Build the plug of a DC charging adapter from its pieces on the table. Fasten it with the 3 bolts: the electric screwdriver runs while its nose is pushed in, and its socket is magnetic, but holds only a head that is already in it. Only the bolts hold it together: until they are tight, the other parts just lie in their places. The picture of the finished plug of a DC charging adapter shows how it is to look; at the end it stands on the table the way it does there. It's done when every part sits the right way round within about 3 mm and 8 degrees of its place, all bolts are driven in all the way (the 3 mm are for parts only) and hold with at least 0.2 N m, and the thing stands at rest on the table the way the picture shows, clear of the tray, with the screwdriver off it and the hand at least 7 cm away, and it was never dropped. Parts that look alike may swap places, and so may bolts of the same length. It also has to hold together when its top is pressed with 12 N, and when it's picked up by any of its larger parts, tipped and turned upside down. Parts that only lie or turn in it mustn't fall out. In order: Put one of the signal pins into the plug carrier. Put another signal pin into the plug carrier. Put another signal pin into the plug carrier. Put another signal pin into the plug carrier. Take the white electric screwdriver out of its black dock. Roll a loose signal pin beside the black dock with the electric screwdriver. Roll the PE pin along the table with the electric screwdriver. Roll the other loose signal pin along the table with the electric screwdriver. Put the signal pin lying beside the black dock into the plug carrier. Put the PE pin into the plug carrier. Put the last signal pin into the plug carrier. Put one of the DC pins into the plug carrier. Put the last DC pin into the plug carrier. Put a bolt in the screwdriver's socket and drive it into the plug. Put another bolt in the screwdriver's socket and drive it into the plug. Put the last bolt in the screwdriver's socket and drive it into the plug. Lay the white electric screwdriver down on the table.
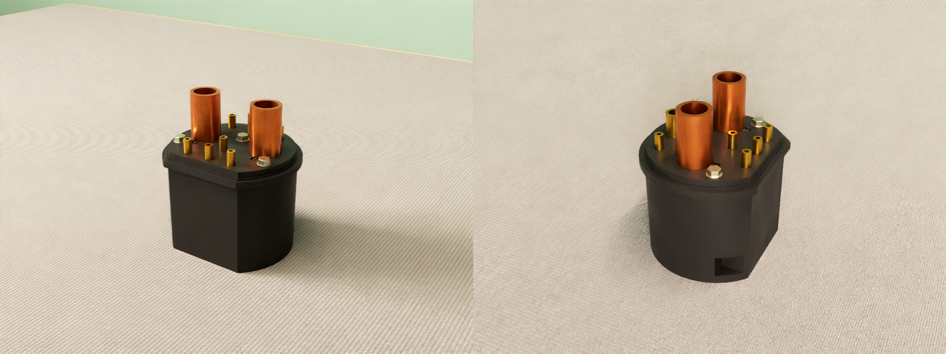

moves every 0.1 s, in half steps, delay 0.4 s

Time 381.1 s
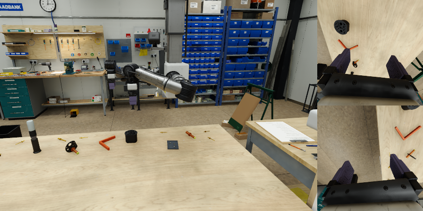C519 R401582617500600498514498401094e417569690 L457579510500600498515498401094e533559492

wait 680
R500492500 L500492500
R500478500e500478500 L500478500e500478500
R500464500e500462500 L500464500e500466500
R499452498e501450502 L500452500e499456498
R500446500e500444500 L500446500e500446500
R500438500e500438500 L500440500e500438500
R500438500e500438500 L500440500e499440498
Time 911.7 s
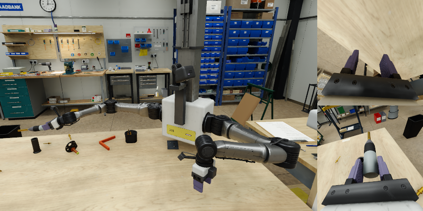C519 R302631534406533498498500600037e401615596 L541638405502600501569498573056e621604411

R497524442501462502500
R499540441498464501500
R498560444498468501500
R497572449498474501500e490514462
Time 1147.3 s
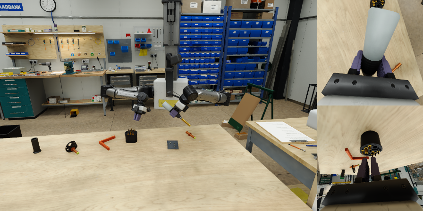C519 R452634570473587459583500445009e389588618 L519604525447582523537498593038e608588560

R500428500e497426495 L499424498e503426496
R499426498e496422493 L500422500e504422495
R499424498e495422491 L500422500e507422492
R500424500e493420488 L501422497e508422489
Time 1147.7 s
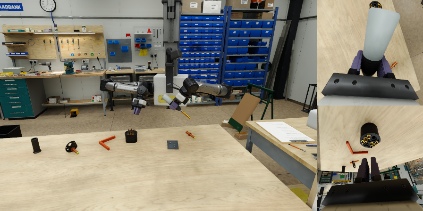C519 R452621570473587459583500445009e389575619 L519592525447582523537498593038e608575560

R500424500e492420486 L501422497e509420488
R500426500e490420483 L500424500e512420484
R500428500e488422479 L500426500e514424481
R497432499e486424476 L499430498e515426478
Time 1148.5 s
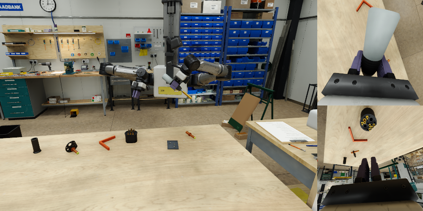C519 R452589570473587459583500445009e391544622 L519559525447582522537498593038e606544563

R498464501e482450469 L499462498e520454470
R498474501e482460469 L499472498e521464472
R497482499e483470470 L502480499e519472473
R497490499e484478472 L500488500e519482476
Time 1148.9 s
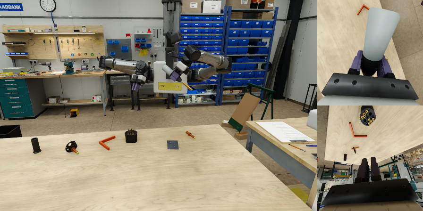C519 R452576570472587459583500444009e391532622 L519547525447582522537498593038e605532563

Re486488476 Le515490478
Re489492481 Le513494482
R500500500e491496484 Le509496488
hold
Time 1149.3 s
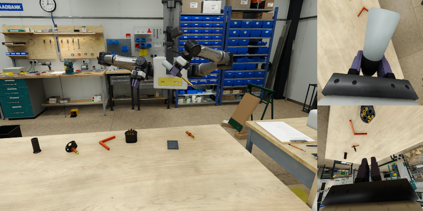C519 R452570570473587459583500445009e391525621 L519541525447582523537498593038e606525562

hold
hold
hold
R503502496502498499500 L501494497
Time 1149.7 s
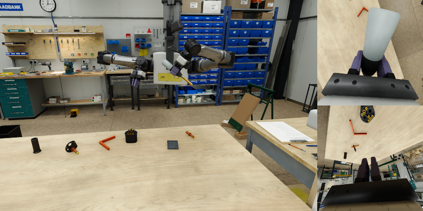C519 R452570570473587459583500445009e390524619 L519540525447582523537498593038e607524560

R510510490503496501500
R522524481506490503500
R533538473509484504500e527528458
R543552467514480504500
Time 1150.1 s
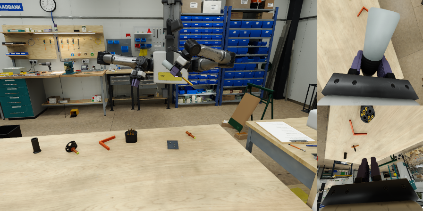C519 R452570570473587459583500445009e389524619 L519540525447582523537498593038e608524560

R556568464516476505500e546552440
R569582464517470506500e557566434
R583594468519466505500e566578433
R596606474521464504500e577588436
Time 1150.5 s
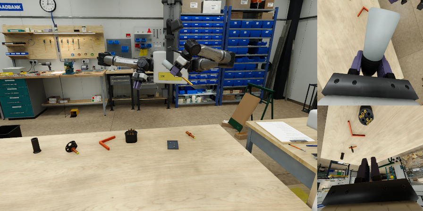C519 R456575566474588461587504451009e393527613 L519540525447582523537498593038e607524560

R606616484522462502500e588600444
R618622498521460500500e595608454
R628624511522458499500e602614466
R632622527521458497500e608616481
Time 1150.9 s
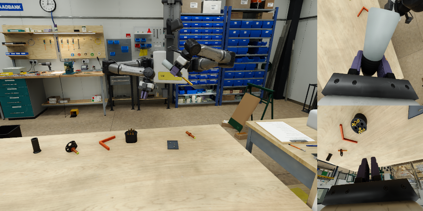C519 R470592559478592469595513471009e405540599 L519540525447582523537498593038e608523560

R634612539519458494500e608610497
R633604549518460495500e608606508 L500498500
R627594560517464493500e604598518
R620578563516468491500e597584526
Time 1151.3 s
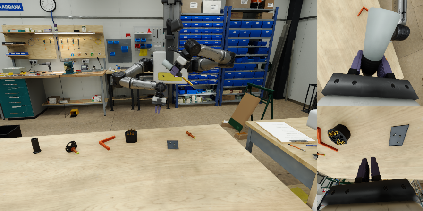C519 R495619557485597479599516503009e425563589 L519540525447582523537498593038e607524560

R609562563513470490500e588570531
R593548556510476492500e575554531
R576536549508480493500e562542529
R556524539506484494500
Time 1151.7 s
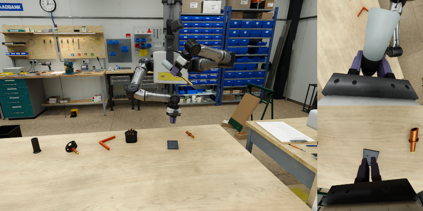C519 R524642567493599490594510533009e449586589 L519540525447582523537498593038e607524560

R537514525504490495500e529520516
R518506511
hold
hold
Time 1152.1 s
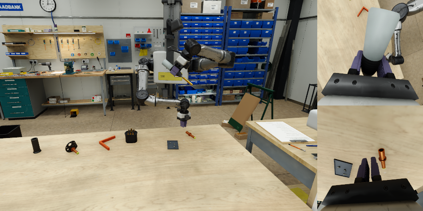C519 R545653579500600498586501550009e466598596 L519540525447582523537498593038e607524560

hold
hold
hold
R500500500500500500540
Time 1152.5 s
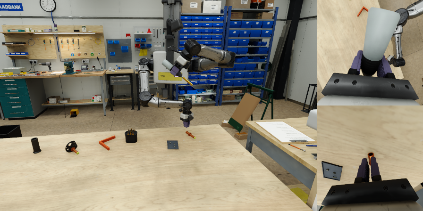C519 R550655583502600500584499554009e470601598 L519540525447582523537498593038e607524560

R500500500500500500540
R500500500500500500540
R499500498500500500540
R499500498500500500540
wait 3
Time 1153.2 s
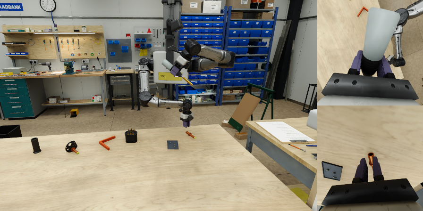C519 R550655583502600500584498554020e470601598 L519540525447582523537498593038e607524560

hold
hold
hold
hold
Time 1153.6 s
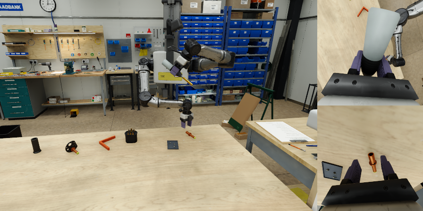C519 R550655583502600500584498554055e470601598 L519540525447582523537498593038e607524560

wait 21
R500500500500500500484
R500506500
R501516502
R501530502
R501540502500498500500
R501542502
R501536502
R501528502500500500500
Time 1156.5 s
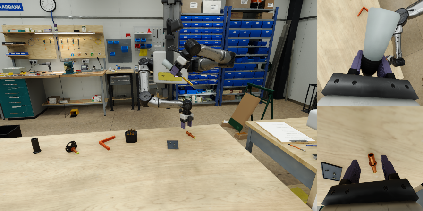C519 R550657583502600500584498554055e470602598 L519540525447582523537498593038e607524560

R500518500
hold
R499502498
hold
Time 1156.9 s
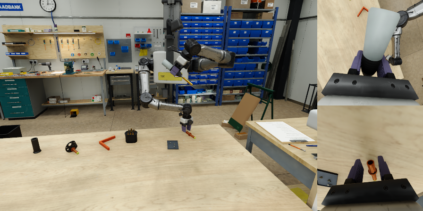C519 R550666584502600500584498555039e471605601 L519540525447582523537498593038e607524560

hold
hold
hold
hold
hold
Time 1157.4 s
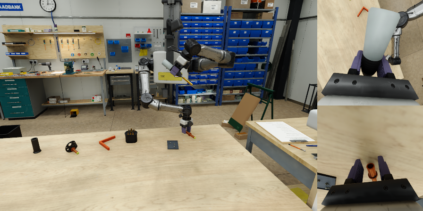C519 R550668584502600500584498555039e472605602 L519540525447582523537498593038e607524560

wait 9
R502502499
hold
R500504500
R499504498500500500460
hold
hold
hold
R500500500
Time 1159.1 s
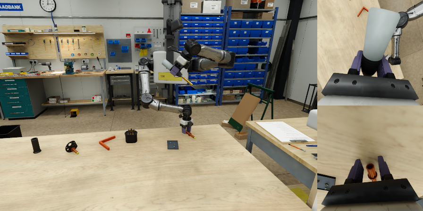C519 R551669584502600500584498555039e472606602 L519540525447582523537498593038e607524560

hold
hold
hold
hold
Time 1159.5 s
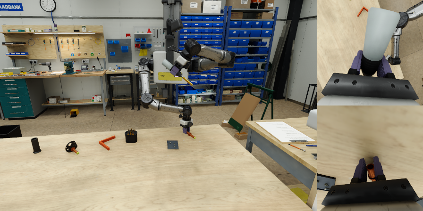C519 R550669584502600500584498555020e472606602 L519540525447582523537498593038e607524560

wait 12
R500496500
R500484500
R499464498500502500500
R493440495503506501500
R479432496506514503500
R462444498510524506500e467484486
R448460501514530508500
R444466502517532509500
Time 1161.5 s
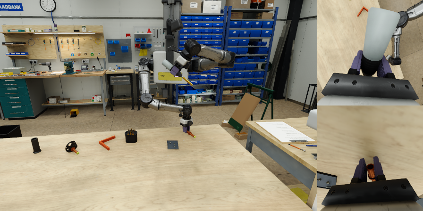C519 R550665584501600501584498554020e471605601 L519540525447582523537498593038e607524560

R446470502517534506500
R447470500519534505500
R447470500518534504500
R448468501518534504500e453500506
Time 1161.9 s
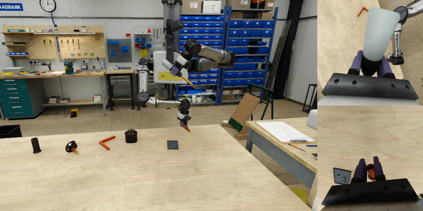C519 R543653584498600508592498540020e465602599 L519540525447582523537498593038e608524560

R450470505518534504500e448486497
R452470504519532501500e445482496
R450468501518532499500
R450468501517534497500e449510524
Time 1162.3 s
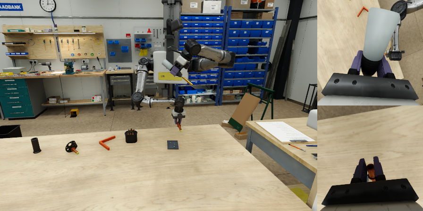C519 R531647584498597522599498515020e455603600 L519540525447582523537498593038e608524560

R451468502519534496500
R451472502519534496500
R451474498518532495500
R452474497517532493500
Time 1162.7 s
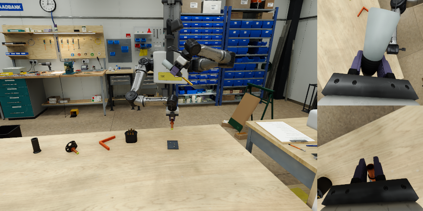C519 R520640586505593535599499490020e443601601 L519540525447582523537498593038e607524560

R453474499517534493500
R453476499517534493500
R452478497516534491500
R452482497515534489500
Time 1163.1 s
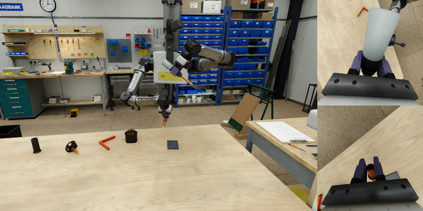C519 R509634586518588545594498465020e432603607 L519540525447582523537498593038e607524560

R451484498514532488500
R452484500514532488500
R452484497514534488500
R451486495513534486500
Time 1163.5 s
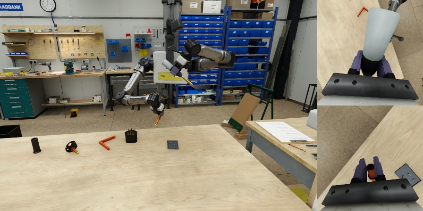C519 R499629586536580548581499442020e421603615 L519540525447582523537498593038e607524560

R451490495510534485500
R450492496510534485500
R450492496509532483500
R450494493509532483500
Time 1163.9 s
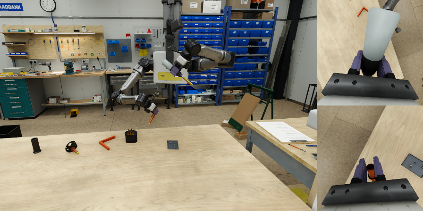C519 R488626586555571545564499423020e410603626 L519540525447582523537498593038e607524560

R450496493507534484500
R449498494506534483500
R449498494504534482500
R449498494504534482500
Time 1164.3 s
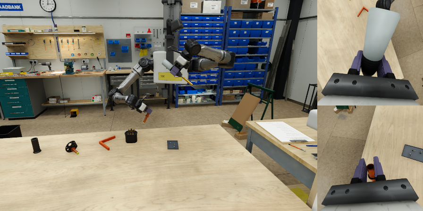C519 R478624586573560533543499410020e401602638 L519540525447582523537498593038e607524560

R450498493502534483500
R452500492501534481500
R451502491501532481500
R447502491499532482500
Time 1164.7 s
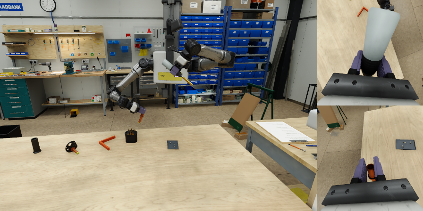C519 R467623585586548516518499402020e395601651 L519540525447582523537498593038e607524560

R445500492497534483500
R447498491496534481500
R448498490496534481500
R449500492495534482500
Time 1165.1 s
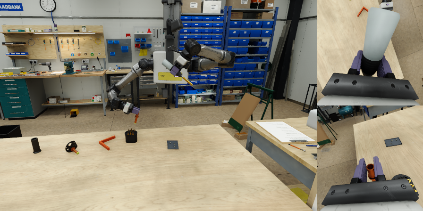C519 R456623583593536493493500400020e391600664 L519540525447582523537498593038e607524560

R456500495494530485500
R466498496496522489500
R479498496496514493500
R491500496
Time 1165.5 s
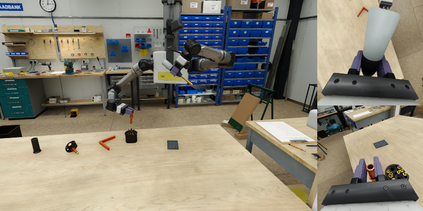C519 R445623581592523469468500405020e391599675 L519540525447582523537498593038e607524560

hold
hold
hold
hold
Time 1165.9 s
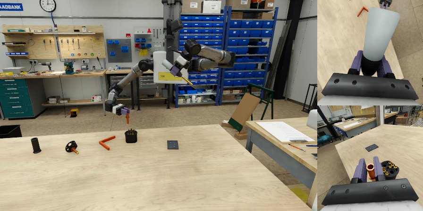C519 R437623581587514453452500412020e393601682 L519540525447582523537498593038e607524560

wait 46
R501498497
R500500488
R502502476
R506504458
R507508443
R508510436499500498500
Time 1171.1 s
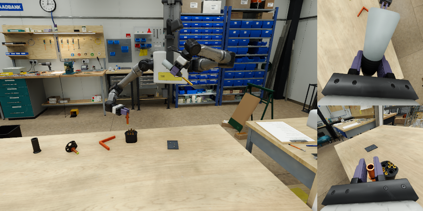C519 R437623580587513452452500412020e393601682 L519540525447582523537498593038e607524560

R509512438
R508512441
R505510447
R505512463
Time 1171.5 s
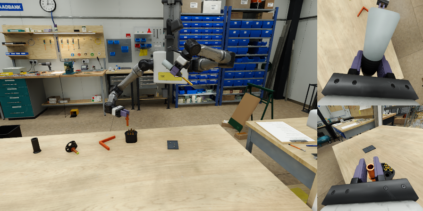C519 R438624572587513452452500412020e395605674 L519540525447582523537498593038e607524560

R504512482
R502514495
R499510498
R499504498
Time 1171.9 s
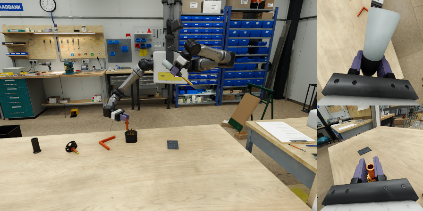C519 R439627560587512452452500412020e400609662 L519540525447582523537498593038e607524560

hold
R500500500
hold
hold
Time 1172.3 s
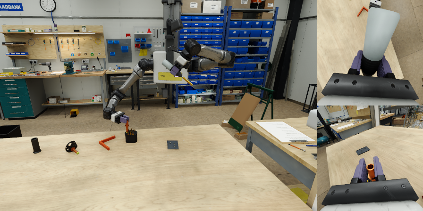C519 R440630557587512452452500412020e402610659 L519540525447582523537498593038e607524560

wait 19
R500500500500500496500
R500500500499500494500
R501500502
R501500502498500497500
R500500500
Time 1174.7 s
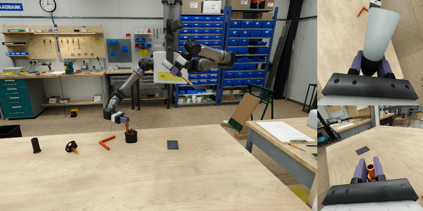C519 R440630557587512452452500412020e402610659 L519540525447582523537498593038e607524560

hold
hold
hold
hold
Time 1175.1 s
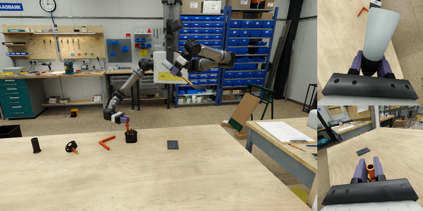C519 R440630558587509452452500412020e403611660 L519540525447582523537498593038e607524560

hold
R500500500
R500504500
R500506500
R501510497
R502514499
R503500501
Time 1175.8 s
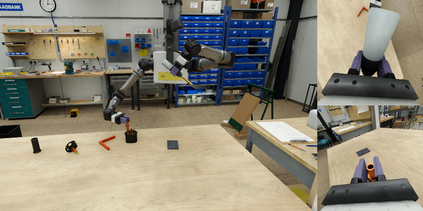C519 R440630558587508452452501412020e403612660 L519540525447582523537498593038e607524560

hold
hold
hold
R499500498
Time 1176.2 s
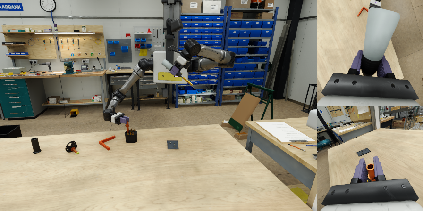C519 R440631557588507452452501412020e404612659 L518540525447582523537498593038e607524560

hold
hold
hold
R499498498
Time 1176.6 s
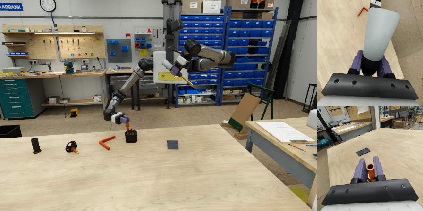C519 R440630558587508452452501412020e403612660 L519540525447582523537498593038e607524560

R499496498
R499494498
hold
hold
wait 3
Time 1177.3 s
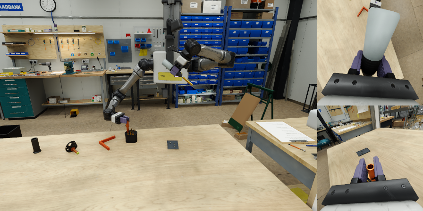C519 R440630558587508452452501412020e403612659 L519540525447582523537498593038e607524560

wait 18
R500502500498500501500
hold
hold
hold
hold
hold
hold
